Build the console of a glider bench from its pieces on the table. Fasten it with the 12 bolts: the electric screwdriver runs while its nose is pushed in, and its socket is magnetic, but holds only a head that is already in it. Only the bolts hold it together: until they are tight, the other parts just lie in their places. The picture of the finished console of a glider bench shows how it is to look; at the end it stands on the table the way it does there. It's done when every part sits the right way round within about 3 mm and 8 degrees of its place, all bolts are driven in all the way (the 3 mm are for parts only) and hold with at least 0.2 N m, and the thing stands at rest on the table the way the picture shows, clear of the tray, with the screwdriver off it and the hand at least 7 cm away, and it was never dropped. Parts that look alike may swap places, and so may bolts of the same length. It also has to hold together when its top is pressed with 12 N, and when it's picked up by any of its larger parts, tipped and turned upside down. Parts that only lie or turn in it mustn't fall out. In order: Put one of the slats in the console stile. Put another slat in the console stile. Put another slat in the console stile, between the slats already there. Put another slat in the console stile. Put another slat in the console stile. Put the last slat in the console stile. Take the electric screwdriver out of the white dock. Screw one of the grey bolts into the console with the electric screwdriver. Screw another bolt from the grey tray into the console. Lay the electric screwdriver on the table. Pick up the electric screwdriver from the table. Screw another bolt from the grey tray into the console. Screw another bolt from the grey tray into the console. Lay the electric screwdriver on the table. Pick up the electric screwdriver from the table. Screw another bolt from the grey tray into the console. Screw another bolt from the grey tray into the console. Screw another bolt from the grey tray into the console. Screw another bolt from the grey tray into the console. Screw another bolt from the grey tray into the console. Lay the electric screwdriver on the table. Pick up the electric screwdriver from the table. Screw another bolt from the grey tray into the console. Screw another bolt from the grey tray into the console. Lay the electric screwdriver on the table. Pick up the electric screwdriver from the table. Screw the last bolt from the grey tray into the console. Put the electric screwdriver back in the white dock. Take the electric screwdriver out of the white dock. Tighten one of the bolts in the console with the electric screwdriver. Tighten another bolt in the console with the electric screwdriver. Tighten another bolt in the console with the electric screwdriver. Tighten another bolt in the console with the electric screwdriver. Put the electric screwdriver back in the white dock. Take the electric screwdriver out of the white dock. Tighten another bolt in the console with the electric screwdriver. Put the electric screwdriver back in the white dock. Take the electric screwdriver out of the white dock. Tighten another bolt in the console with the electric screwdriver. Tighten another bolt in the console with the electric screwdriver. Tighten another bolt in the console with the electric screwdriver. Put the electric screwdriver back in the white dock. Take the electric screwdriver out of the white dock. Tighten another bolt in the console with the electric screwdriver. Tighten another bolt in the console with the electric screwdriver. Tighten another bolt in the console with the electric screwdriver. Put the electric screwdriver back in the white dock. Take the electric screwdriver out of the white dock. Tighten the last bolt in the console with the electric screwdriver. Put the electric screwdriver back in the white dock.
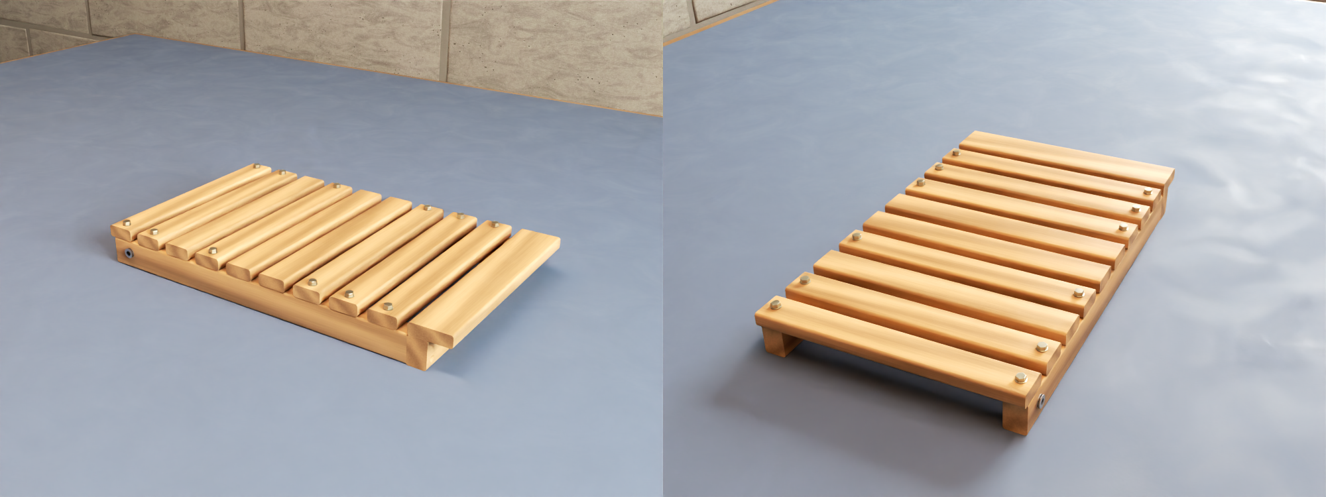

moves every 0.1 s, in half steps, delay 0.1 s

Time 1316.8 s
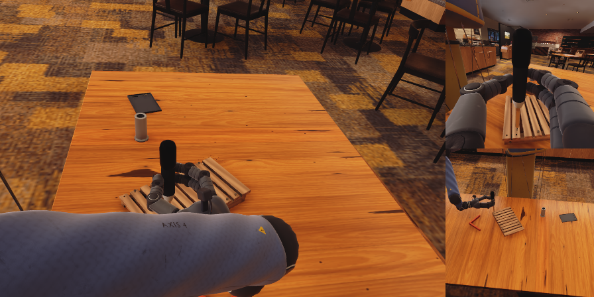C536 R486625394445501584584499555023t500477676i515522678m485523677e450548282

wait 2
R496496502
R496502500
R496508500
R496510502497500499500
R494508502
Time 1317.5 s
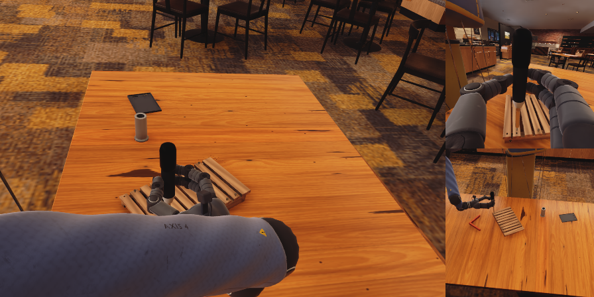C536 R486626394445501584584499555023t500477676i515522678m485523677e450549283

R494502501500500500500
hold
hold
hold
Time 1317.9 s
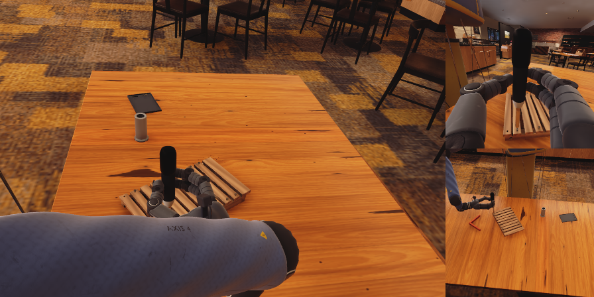C536 R486628394445502584584500555023t500477676i515522678m485523677e451549284

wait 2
R494496502
R494500502
R494502502
R496502502
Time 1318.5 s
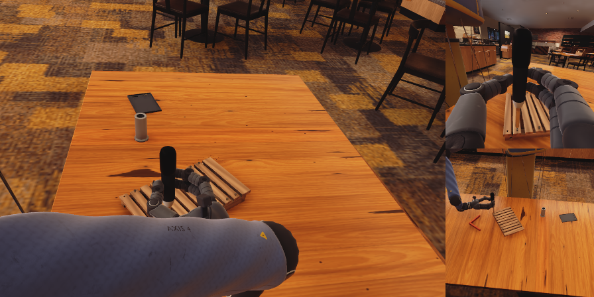C536 R486629394445502584584500555023t500477676i515522678m485523677e451550284

R496500502
R494498502
hold
hold
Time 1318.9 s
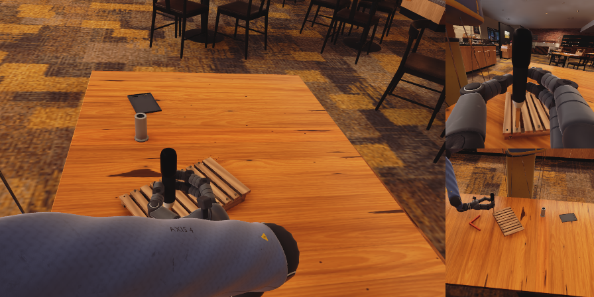C536 R486629394445502584584500555023t500477676i515522678m485523677e451550285

hold
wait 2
R500496504
R502494506
R502496506
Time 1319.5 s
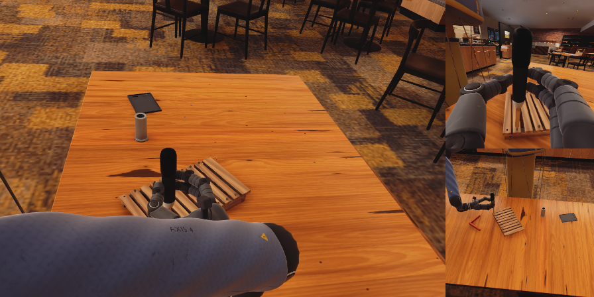C536 R487629394445502584584500555023t500477676i515522678m485523677e452550285

R497496503
R488494497i500482494
R481494491
R482494493
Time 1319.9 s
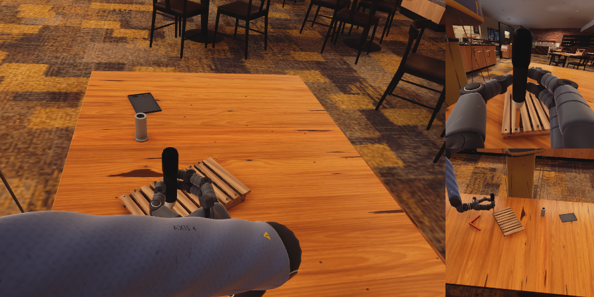C536 R487629394445502584584500555023t500477676i515522678m485523677e452550285

hold
R501496508
R509496516
R506496515
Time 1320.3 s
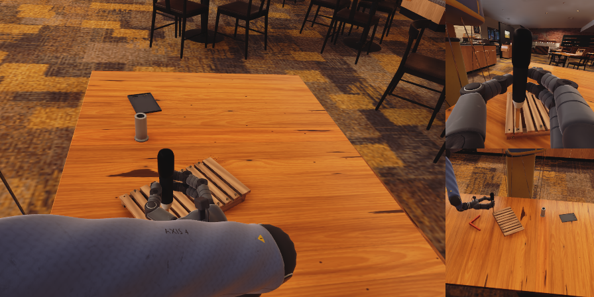C536 R486629393445502584584500555023t500477676i515522678m485523677e451550284

hold
R488494497
R480494489
R483496490
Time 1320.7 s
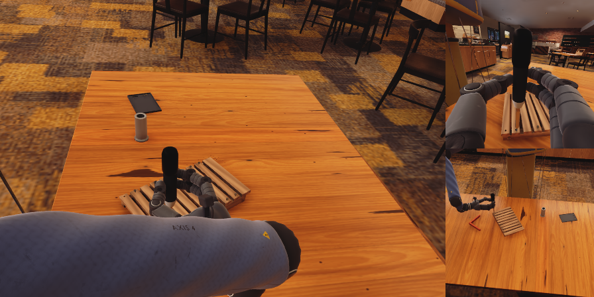C536 R486629395445502584584500555023t500477676i515522678m485523677e451550285

R491496499
R502494510
R509496516
R505496513
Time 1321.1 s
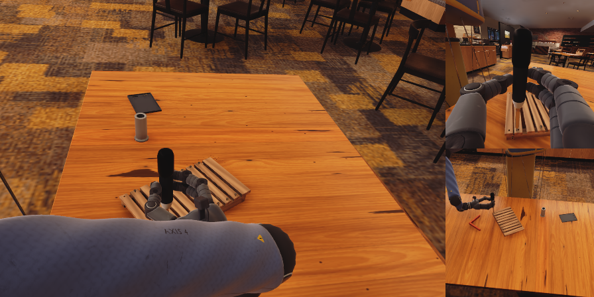C536 R486629394445502584584500555023t500477676i515522678m485523677e451550285

hold
R492494497
R488494492
hold
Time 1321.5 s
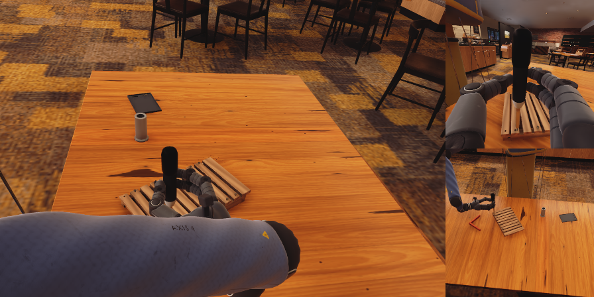C536 R487629395445502584584500555023t500477676i515522678m485523677e451550285

R494496501
hold
hold
Re501528517
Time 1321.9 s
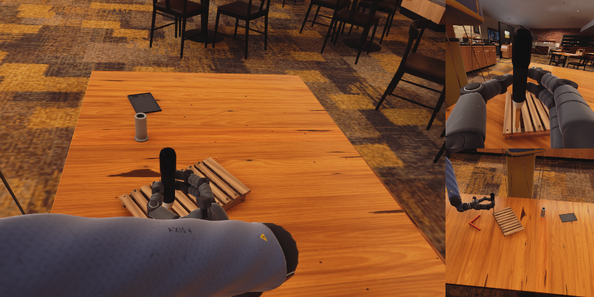C536 R486629394445502584584500555023t500477676i515522678m485523677e451550284

hold
hold
R494492502
R494488502e512486502
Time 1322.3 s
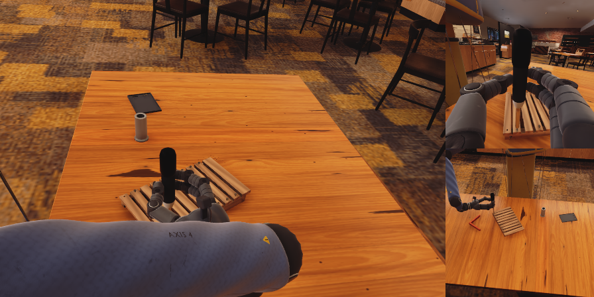C536 R486629394445502584584500555023t500477676i515522678m485523677e450553286

R494480502
R494474502i500482493
R490476502e501486493
R489482500
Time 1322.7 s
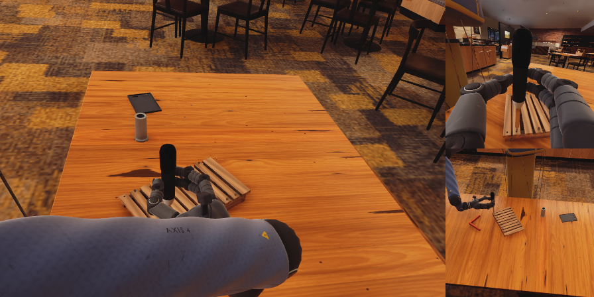C536 R486626394445502583583500555023t500477676i515522678m485523677e449550283

hold
hold
hold
hold
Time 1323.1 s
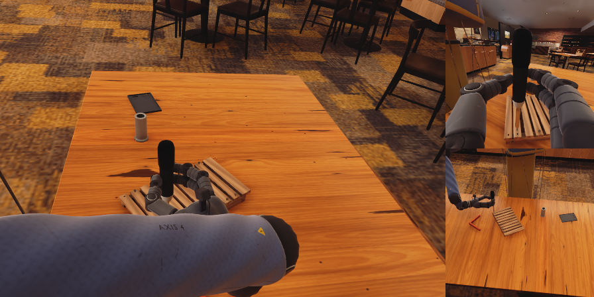C536 R485625394445502584584500555023t500477676i515522678m485523677e449549282

hold
hold
hold
hold
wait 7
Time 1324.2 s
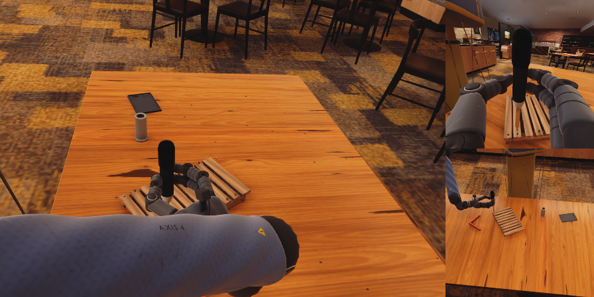C536 R485625394445502584584500555023t500477676i515522678m485523677e448549282

hold
hold
hold
hold
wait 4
